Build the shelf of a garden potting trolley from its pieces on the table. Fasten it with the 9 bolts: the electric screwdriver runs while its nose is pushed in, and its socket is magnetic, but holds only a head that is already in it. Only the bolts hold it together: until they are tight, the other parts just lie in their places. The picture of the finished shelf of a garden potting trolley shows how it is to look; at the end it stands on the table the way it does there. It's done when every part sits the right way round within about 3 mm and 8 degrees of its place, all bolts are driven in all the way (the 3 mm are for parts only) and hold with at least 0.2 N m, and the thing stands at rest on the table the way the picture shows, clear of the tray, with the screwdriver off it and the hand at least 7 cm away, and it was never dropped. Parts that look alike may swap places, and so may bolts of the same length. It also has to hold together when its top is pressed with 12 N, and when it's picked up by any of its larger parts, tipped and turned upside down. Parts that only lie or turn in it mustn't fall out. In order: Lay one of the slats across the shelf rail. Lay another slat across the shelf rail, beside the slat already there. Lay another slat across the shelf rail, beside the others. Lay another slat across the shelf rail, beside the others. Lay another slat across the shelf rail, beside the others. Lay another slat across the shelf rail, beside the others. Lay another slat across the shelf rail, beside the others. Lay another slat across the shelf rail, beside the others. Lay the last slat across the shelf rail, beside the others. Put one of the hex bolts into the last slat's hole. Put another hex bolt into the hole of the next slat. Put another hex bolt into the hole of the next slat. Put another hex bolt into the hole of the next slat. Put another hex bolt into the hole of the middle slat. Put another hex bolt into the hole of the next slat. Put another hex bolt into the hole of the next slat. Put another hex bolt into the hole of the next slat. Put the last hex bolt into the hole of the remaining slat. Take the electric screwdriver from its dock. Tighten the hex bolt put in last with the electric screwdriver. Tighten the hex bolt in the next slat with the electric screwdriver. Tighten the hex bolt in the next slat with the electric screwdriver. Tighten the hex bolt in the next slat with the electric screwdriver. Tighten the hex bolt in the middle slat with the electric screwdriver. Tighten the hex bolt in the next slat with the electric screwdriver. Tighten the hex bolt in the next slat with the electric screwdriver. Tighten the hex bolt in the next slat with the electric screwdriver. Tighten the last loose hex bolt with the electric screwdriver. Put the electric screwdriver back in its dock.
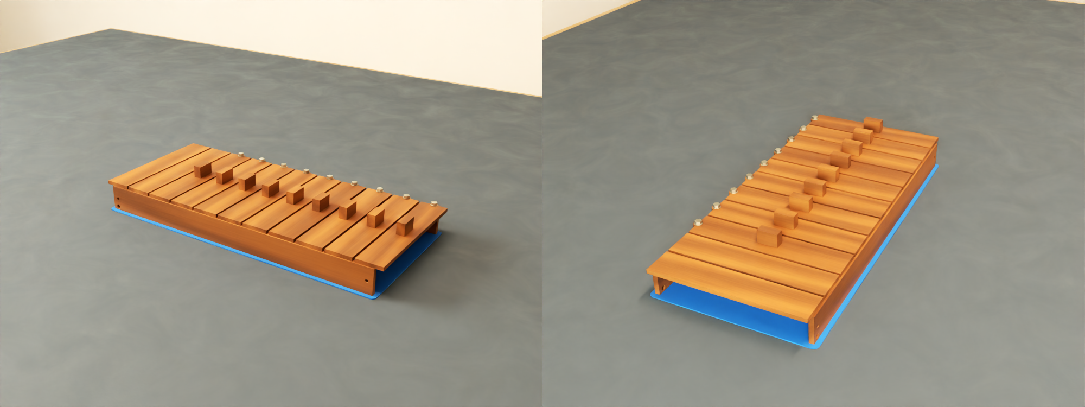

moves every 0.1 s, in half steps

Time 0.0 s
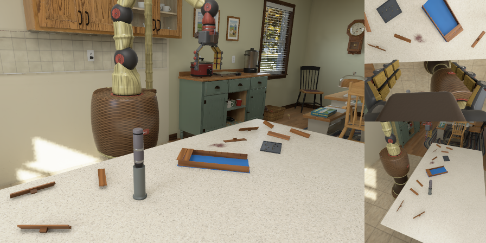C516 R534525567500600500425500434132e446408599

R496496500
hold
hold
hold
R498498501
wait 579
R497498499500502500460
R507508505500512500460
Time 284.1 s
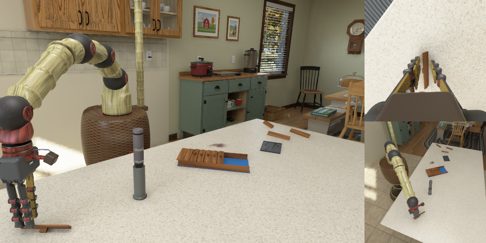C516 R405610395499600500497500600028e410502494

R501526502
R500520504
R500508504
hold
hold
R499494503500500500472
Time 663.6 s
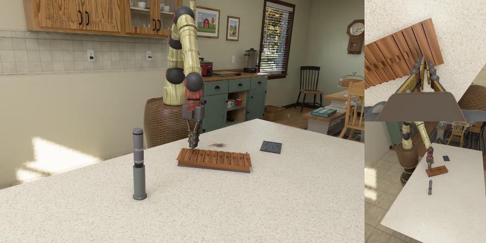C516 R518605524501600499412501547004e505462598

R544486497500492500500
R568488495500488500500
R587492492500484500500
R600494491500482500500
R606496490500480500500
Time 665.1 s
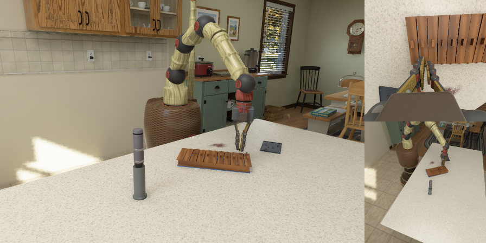C516 R570605518500600500402500518004e531472593

R504498500
R504500503
hold
hold
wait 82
R498498505
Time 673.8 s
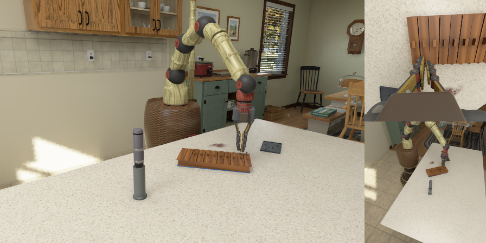C516 R571605518500600500402500518004e532473593

R499500507501500502500
R499502507
hold
R499502503
hold
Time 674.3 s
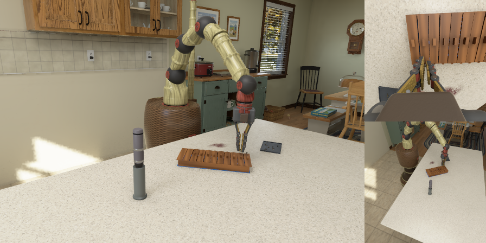C516 R571606519499600500402499518004e532473593

R497502504
R499500503
R498502501
R500500500
hold
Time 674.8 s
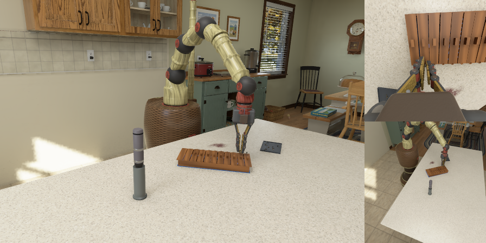C516 R571607519499600500402499518004e532474592

R501498502
hold
R499498503
R499500503
hold
R499500503
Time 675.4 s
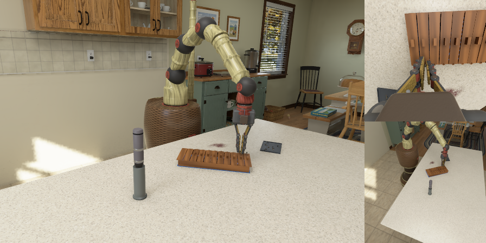C516 R571608519499600500402499518004e532474592

R499500503
R499500503
R499500503
R498500501
R498502501
R499496503
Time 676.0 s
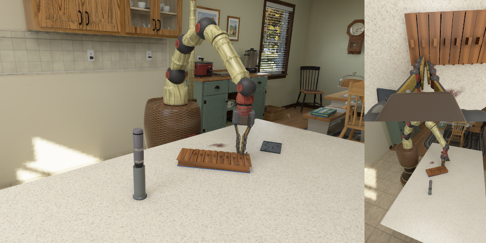C516 R571608519499600500402499518004e533475592

R499496503
hold
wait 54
R499496503500500500505
hold
hold
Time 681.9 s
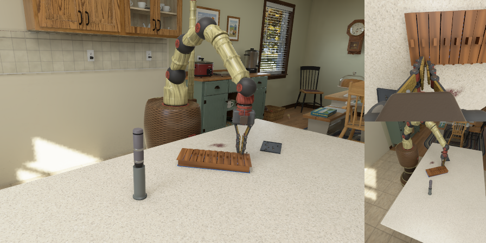C516 R571608519499600500402499518004e533474592

hold
hold
hold
hold
R500488500
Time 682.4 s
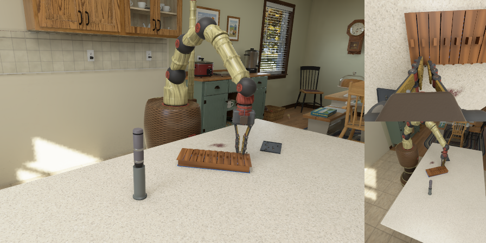C516 R571608519499600500402499518011e533474592

R500476500
R512466514497492499500
R532466537498482501500
R555472559500470500500
R569480569500464500500
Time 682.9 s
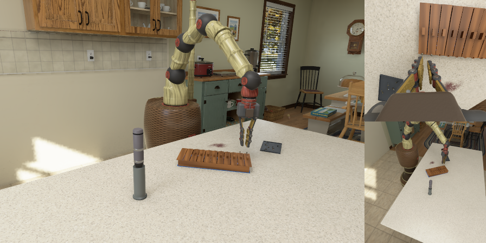C516 R577602525499600499400499507011e534470598

R575490575500462500500
R576494577502460499500
R575498580502460499500
R576498577502460499500
R576502577502460499500
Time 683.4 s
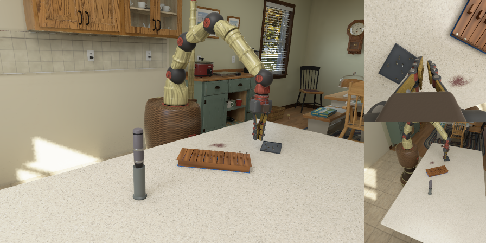C516 R599601546499600499405499469011e543467608

R574508574502460499500
R568516570502462499500
R559520563501466497500
R547526549501472497500
R533532537501478497500
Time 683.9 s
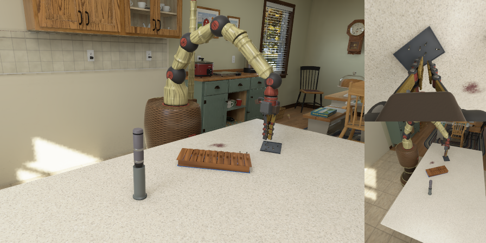C516 R615607562500600499418499442011e553469614

R519530522502484499500
R506520511
R501508502499496498500
R498504501
R496502502
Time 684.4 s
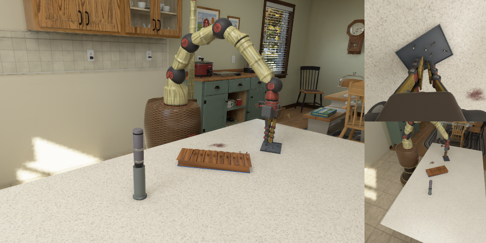C516 R617612564500600499422499437011e556472614

R498502501
R497502499
hold
hold
hold
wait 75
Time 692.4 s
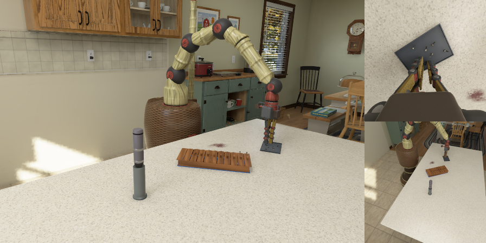C516 R616613564500600499422499437011e556473614

R494498497
R493498495
hold
hold
hold
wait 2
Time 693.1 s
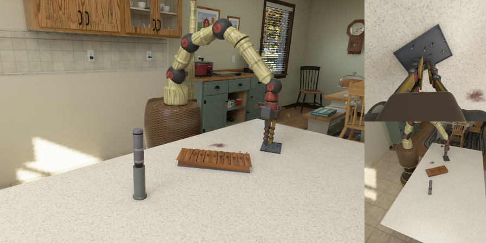C516 R616613563500600499422499437011e556473614

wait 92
R498498501
R499500503502498499500
R500504504
R499504503
R499506503
R498506501500498500500
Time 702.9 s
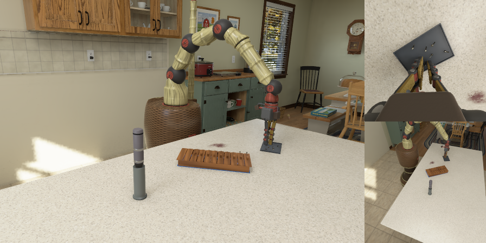C516 R616614563500600500423500437011e556474613

R496506502
R497504499
hold
R497498499
R498496501500500500495
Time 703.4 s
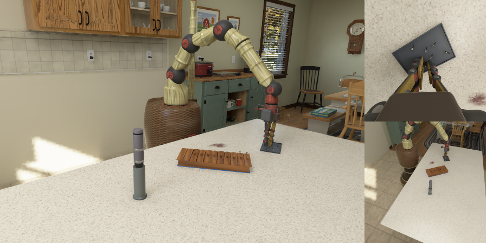C516 R616616563500600500423500436011e557475613

hold
hold
hold
hold
hold
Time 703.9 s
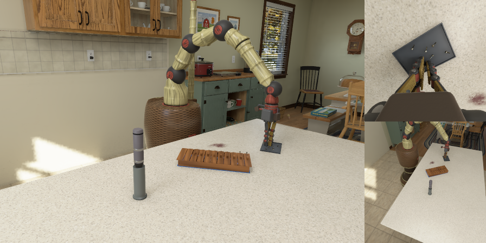C516 R616616563500600500423500436006e557475613

R496496500500500500497
hold
hold
R498498501
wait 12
R498494501
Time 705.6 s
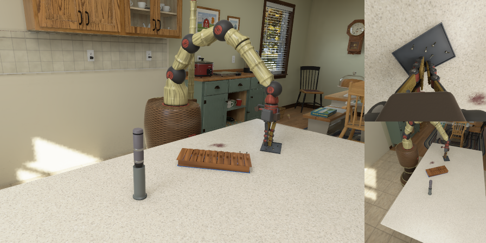C516 R616616564500600500423500436006e557475613

R498484501
R495470498
R480450493499504498500
R460438485500506500500
R431442474500512500500
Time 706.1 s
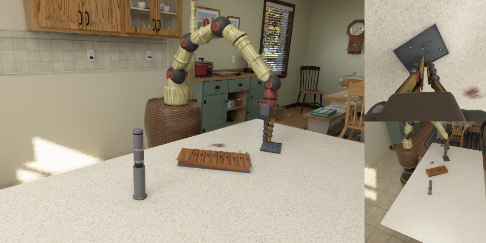C516 R613608562500600499422500438006e552469615

R406458465502516499500
R391476459502518499500
R390484457500520500500
R391492459501520502500
R390494457501520502500
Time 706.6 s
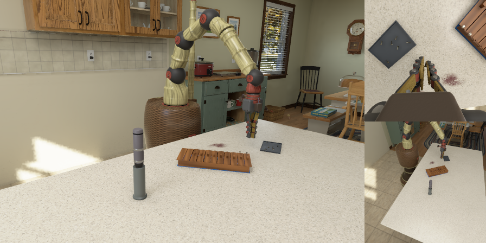C516 R588602552501600500413501451006e537462612

R388498456498520501500
R388498456498522501500
R388498456498522501500
R389496455501522502500
R388496456501524502500
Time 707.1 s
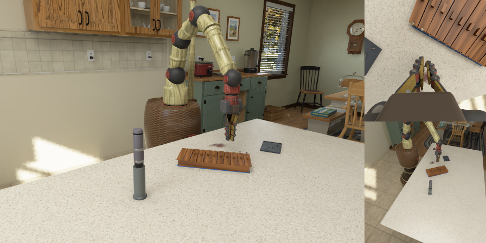C516 R562602542502600500406501466006e524459607

R389496458498524501500
R389498458498522501500
R391500459499522503500
R398504459501522502500
R408508464498520501500
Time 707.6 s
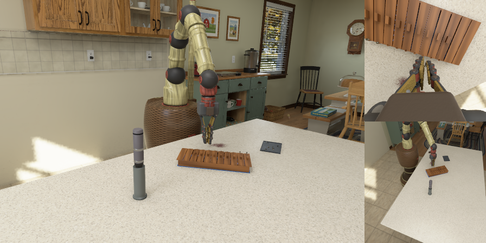C516 R532602530502600500401502488006e511460602

R423514471498516501500
R441516480499512503500
R467516489
R485512494498504501500
R496508500
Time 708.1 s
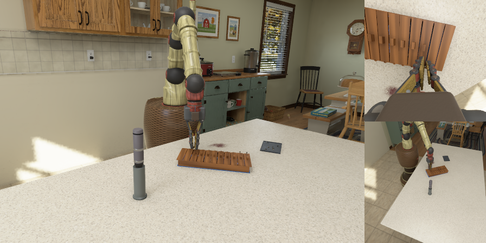C516 R519607524502600500400502497006e505463597

hold
R499500503
R498500501
hold
R498498501
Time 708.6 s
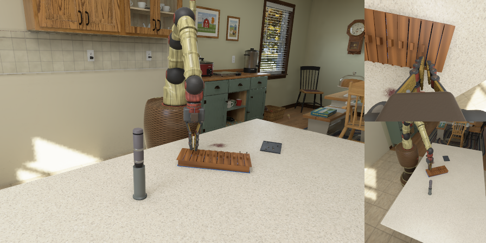C516 R518608524502600499400502497006e505463597

hold
hold
hold
hold
hold
hold
hold
hold
hold
hold
R501498502
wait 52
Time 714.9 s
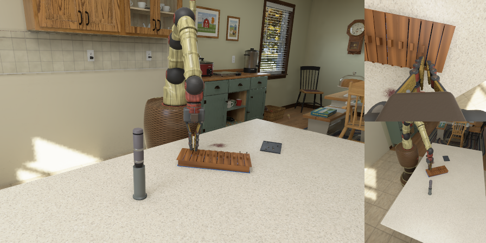C516 R518608524502600499400502497006e505463597

R499498503500504500500
R502502504500512500500
R502502504500514500500
hold
hold
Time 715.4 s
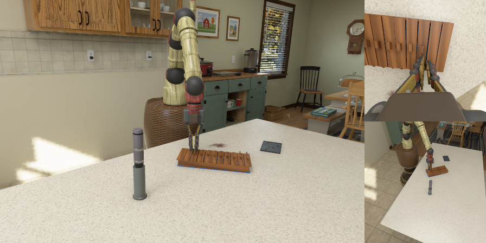C516 R519609524502600499400502504006e505464596

R499496503
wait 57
R501496502500500500504
hold
hold
hold
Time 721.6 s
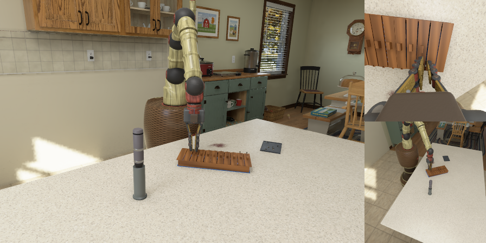C516 R519609524502600500400502504010e505464596

hold
hold
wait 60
R497496499
R495496496
hold
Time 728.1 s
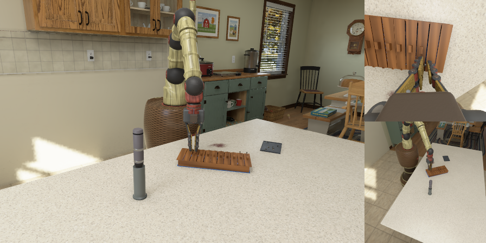C516 R518609523502600499400502504010e505464596

R500498500
R501500502
R501500502
R499500503
R499500503
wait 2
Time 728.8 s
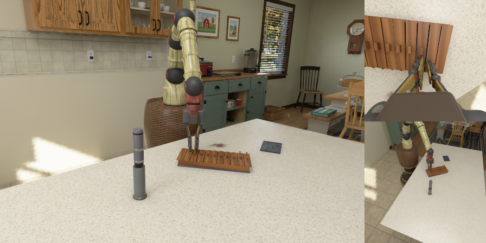C516 R518609523502600499400502504010e505464595

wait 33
R502500504500500500497
hold
hold
hold
hold
hold
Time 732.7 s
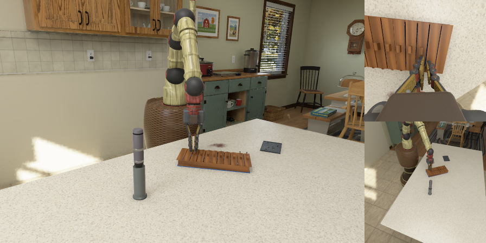C516 R518609523501600500400501504005e505465595

R499498503500500500497
hold
hold
hold
hold
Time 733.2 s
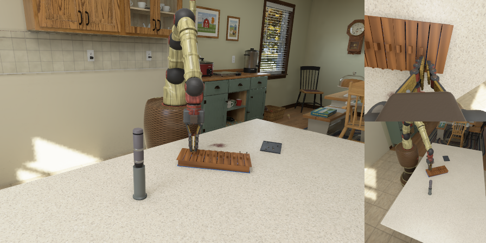C516 R518609523501600500400501504004e505465595

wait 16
R499496503
R499492503
R499484503
R499478503
R499474503
